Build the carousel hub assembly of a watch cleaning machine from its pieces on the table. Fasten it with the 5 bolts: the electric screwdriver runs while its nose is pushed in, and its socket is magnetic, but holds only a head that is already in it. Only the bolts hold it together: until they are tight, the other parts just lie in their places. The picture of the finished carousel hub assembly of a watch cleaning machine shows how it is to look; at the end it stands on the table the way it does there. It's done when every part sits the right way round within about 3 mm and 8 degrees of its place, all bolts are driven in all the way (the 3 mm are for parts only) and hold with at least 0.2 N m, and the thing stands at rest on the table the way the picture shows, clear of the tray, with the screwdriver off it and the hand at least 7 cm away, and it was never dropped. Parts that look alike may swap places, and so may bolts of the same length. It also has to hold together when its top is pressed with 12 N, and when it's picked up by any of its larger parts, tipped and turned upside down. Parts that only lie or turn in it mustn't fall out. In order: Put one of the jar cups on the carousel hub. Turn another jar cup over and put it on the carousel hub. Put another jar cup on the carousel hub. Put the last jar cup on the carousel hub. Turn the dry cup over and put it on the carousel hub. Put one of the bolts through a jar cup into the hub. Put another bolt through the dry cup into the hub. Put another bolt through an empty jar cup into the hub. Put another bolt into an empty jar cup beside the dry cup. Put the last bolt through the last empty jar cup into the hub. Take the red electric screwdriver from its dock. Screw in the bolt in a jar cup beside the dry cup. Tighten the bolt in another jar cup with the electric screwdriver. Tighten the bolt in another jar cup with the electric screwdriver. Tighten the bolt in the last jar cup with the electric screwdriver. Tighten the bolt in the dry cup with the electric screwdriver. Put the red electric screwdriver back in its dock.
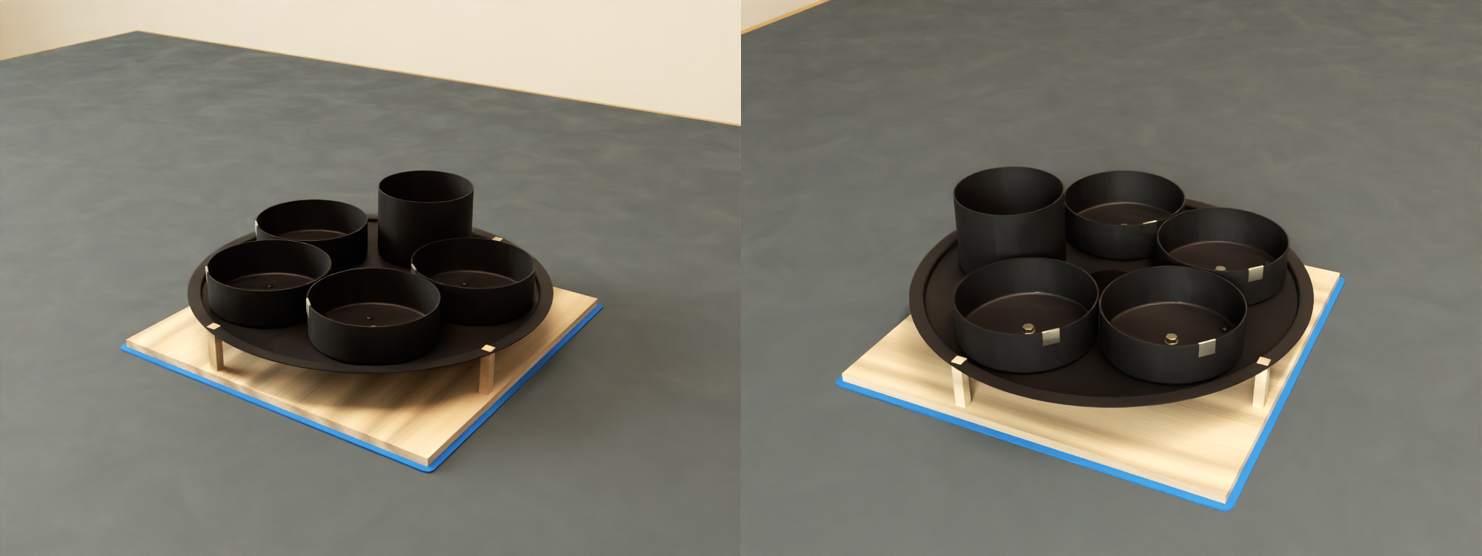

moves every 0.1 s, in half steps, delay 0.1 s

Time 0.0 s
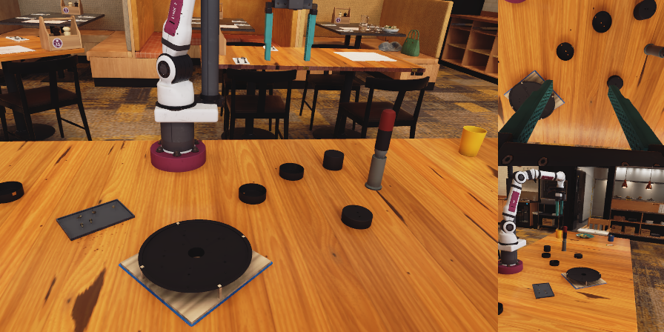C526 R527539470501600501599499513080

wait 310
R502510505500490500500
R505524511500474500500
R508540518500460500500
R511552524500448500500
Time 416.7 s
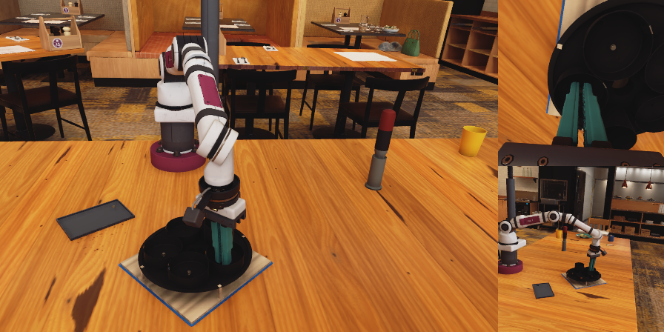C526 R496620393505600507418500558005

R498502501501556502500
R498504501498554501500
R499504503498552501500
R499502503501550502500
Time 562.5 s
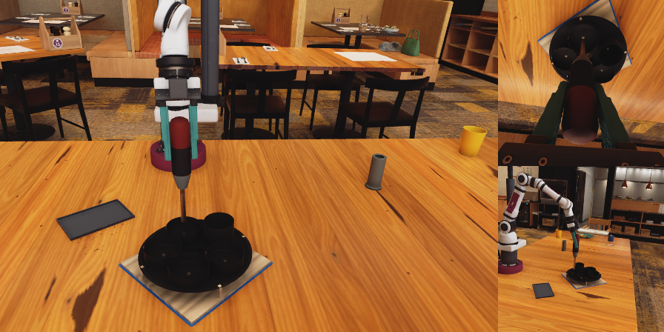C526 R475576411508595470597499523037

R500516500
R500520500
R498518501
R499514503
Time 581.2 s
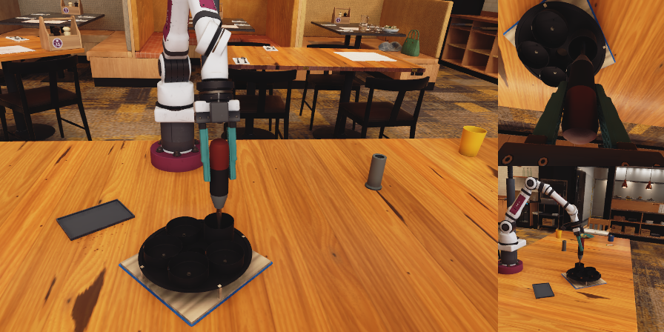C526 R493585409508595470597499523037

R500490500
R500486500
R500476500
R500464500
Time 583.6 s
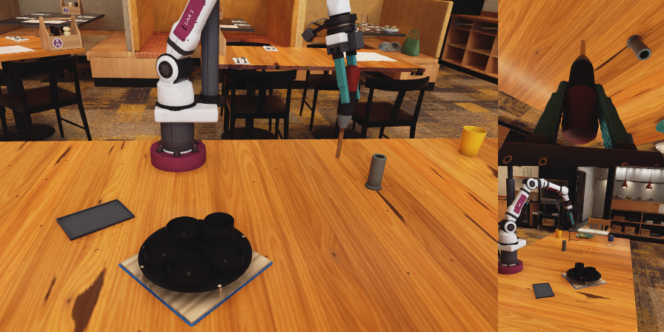C526 R567558462523595480566500576037

R588504566501478497500
R586506567499478498500
R586508565499480498500
R587510562501478497500
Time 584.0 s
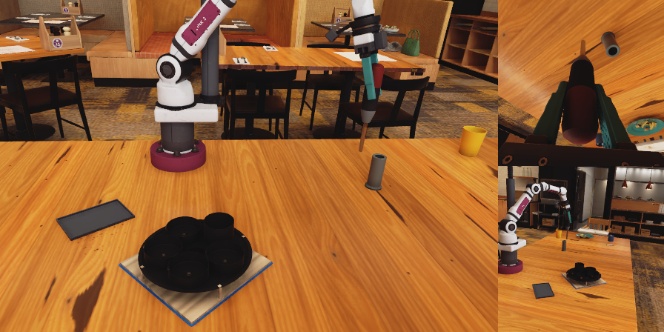C526 R585559476526595484553500585037

R575528552501478497500
R556558537501480497500
R534578522499486498500
R515584509
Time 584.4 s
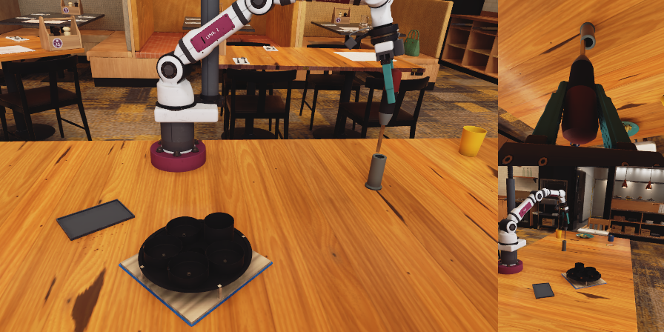C526 R600566487529595488540499592037

R503576503
R498562501
R496546502
R496532502
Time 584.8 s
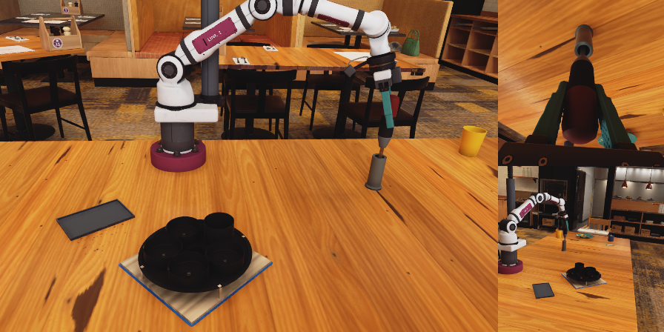C526 R602582488530595489538499593037

R496522502
R498518501
R500516500
R500510500
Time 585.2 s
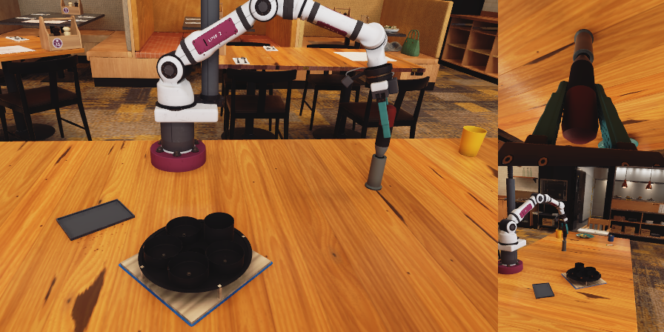C526 R601588488529595489538499593037

R500504500
hold
R500500500
hold
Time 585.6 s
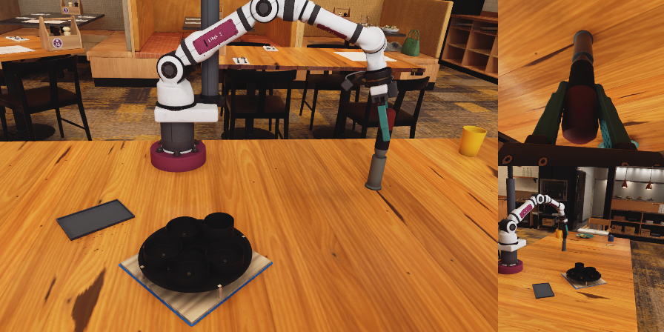C526 R601590488529595489538499593037

hold
R499498498
hold
hold
R499500498500500500523
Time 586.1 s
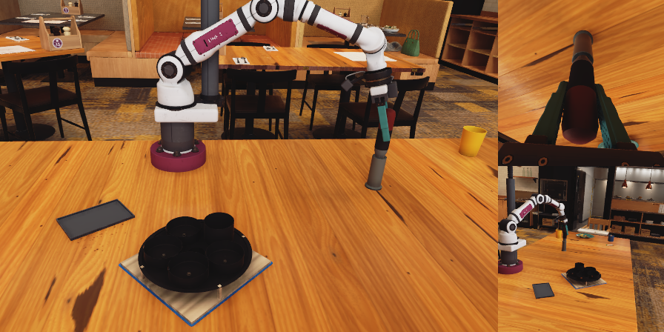C526 R601590488530595489538499593037

hold
hold
hold
hold
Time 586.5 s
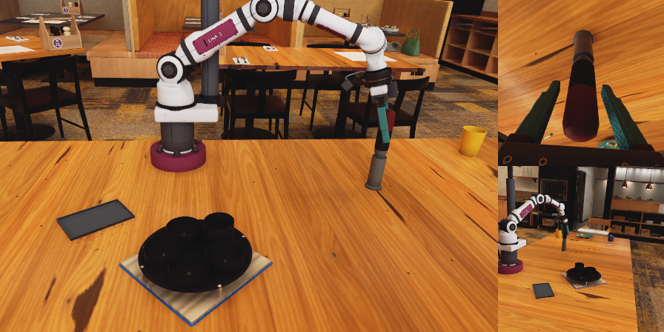C526 R601590488530595490538498593060

hold
R500498500
R500482500
R500460500
R500438500
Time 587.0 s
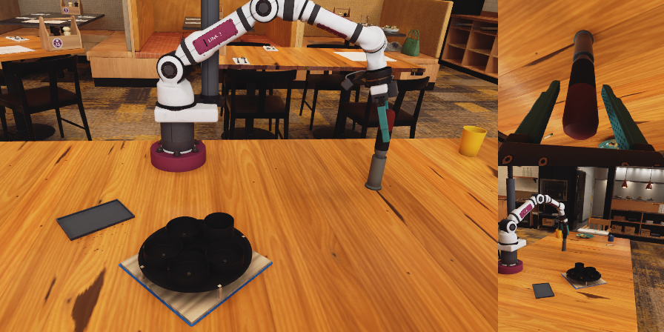C526 R601589488530595489538499593060

R501424502
R501418502
R501422502
R498440501
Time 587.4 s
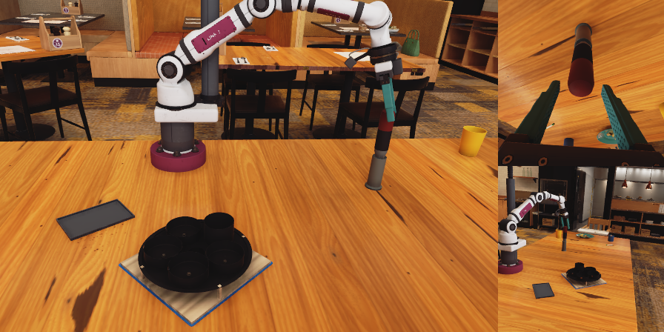C526 R601573488530595489538499593060

R498458501
R500478500
R500492500
R500498500
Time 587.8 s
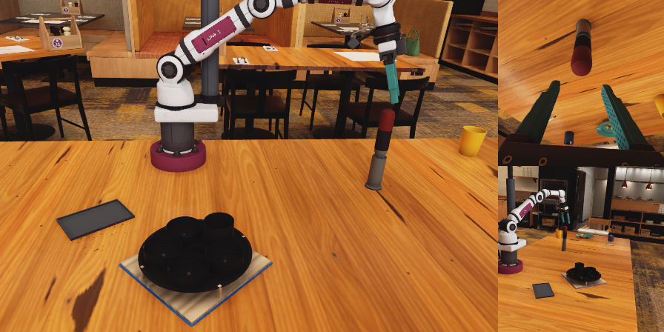C526 R601563488530595489537499593060

hold
hold
hold
hold
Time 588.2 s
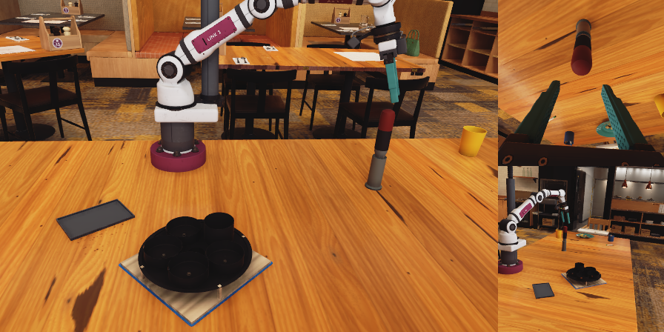C526 R601563488529595489537499593060

hold
hold
hold
hold
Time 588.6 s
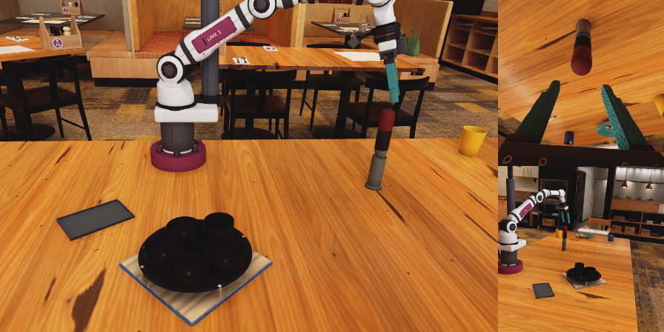C526 R601563488530595489537499593060

hold
hold
hold
hold
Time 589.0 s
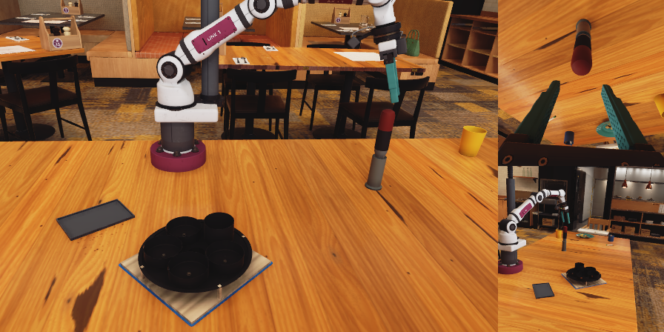C526 R601563488530595489537499593060

done
